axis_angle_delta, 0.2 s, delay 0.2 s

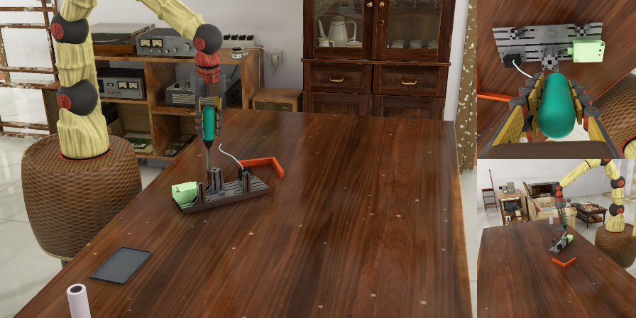R 506 -60 230, -11 13 -99, -75 -66 -1, 36. Base. Camera 1085 -1554 809, -29 87 -39, 95 29 -4

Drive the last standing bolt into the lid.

position: -0.5 0.7 0.0; rotation: -0.79 -0.61 0.00 2.7; gripper: 2.6
